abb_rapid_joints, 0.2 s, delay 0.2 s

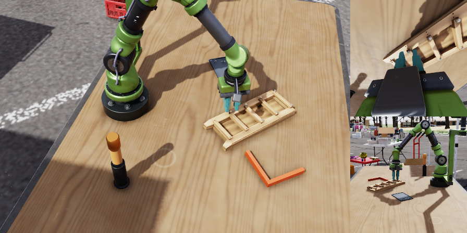R joints -2 21 1 117 -9 45 -124, 375 22 66, 5 4 -100, 93 37 6, 22. Camera 374 -795 888, -16 65 -74, 97 24 1
MoveAbsJ [-1.7,20.9,0.6,117.1,-8.9,45.4,-123.7], vmax, fine, tool0;
g_MoveTo 22.2;

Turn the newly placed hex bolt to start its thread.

MoveAbsJ [2.8,22.8,7.2,114.6,-16.9,49.4,-151.7], vmax, fine, tool0;
